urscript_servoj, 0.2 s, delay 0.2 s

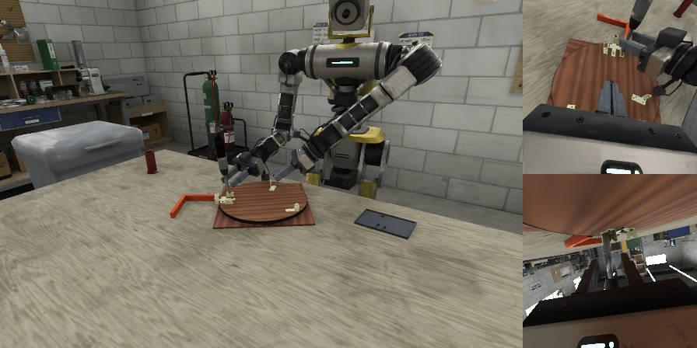R joints -7 11 -13 105 -40 -42 -127, 500 -254 73, 89 -27 -35, 29 96 0, 40. L joints 93 11 -134 96 -10 -16 -68, 460 -88 103, 35 -70 -62, -90 -44 -1, 2. Torso joints 435. Base. Camera 1280 328 481, -80 -47 -37, -49 87 -4
servoj([-0.1153, 0.1856, -0.2342, 1.8404, -0.6998, -0.7298, -2.2165]) # right
rq_move(162) # right
servoj([1.6236, 0.1890, -2.3325, 1.6690, -0.1765, -0.2805, -1.1864]) # left
rq_move(251) # left
set_torso([0.435])
set_base([0.000, 0.000, 0.0000])

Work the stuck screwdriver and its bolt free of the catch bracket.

servoj([-0.1159, 0.1864, -0.2339, 1.8404, -0.6986, -0.7285, -2.2167]) # right
rq_move(255) # left
set_base([0.000, 0.000, -0.0002])
